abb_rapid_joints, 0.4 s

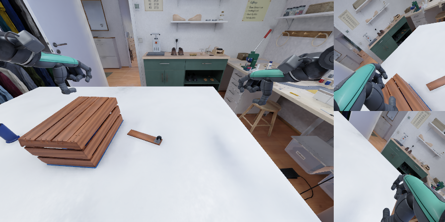R joints 69 70 -32 110 74 -73 17, 570 -307 1004, 16 5 -99, 95 26 16, 32, tips 15 14 108, 15 79 110, 6 44 74, -10 40 66, -21 39 59. L joints 81 69 -38 107 77 -77 17, 570 303 1047, 17 -4 -98, -95 26 -18, 30, tips 16 -15 107, 16 -78 108, 7 -43 74, -10 -40 66, -21 -39 60. Torso joints 161. Base. Head 0 23. Camera 197 -2 1216, 80 0 -59, 0 -100 0
T_ROB_R: MoveAbsJ [69.3,70.4,-31.5,110.0,74.3,-73.1,17.1], vmax, fine, tool0;
T_ROB_R: g_MoveTo 32.1;
T_ROB_R: Set_thumb [15.5,14.2,107.9];
T_ROB_R: Set_index [15.5,79.2,109.5];
T_ROB_R: Set_middle [6.1,43.5,73.8];
T_ROB_R: Set_ring [-9.7,40.4,65.9];
T_ROB_R: Set_little [-21.2,39.1,59.4];
T_ROB_L: MoveAbsJ [81.1,69.4,-37.8,107.3,76.9,-76.8,17.0], vmax, fine, tool0;
T_ROB_L: g_MoveTo 30.3;
T_ROB_L: Set_thumb [15.8,-15.4,107.1];
T_ROB_L: Set_index [16.3,-78.0,107.5];
T_ROB_L: Set_middle [6.6,-43.2,74.1];
T_ROB_L: Set_ring [-9.8,-40.4,65.8];
T_ROB_L: Set_little [-21.4,-38.9,59.6];
Set_torso [161.5];
Set_base [0.0,0.0,0.0];
Set_head [0.0,22.9];

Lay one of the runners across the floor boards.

T_ROB_R: MoveAbsJ [69.5,70.3,-31.6,110.1,74.1,-73.2,17.2], vmax, fine, tool0;
T_ROB_R: g_MoveTo 32.0;
T_ROB_R: Set_thumb [15.4,14.2,107.9];
T_ROB_R: Set_index [15.4,79.0,109.5];
T_ROB_R: Set_middle [6.1,43.5,73.3];
T_ROB_R: Set_ring [-9.8,40.5,65.9];
T_ROB_R: Set_little [-21.5,39.0,59.4];
T_ROB_L: MoveAbsJ [81.0,69.6,-37.8,107.2,77.0,-76.7,16.9], vmax, fine, tool0;
T_ROB_L: g_MoveTo 30.8;
T_ROB_L: Set_thumb [16.2,-15.4,107.0];
T_ROB_L: Set_index [16.3,-78.1,107.6];
T_ROB_L: Set_middle [6.6,-43.2,74.2];
T_ROB_L: Set_ring [-9.8,-40.6,65.1];
T_ROB_L: Set_little [-21.3,-38.9,59.7];
Set_base [0.0,85.5,-0.1];
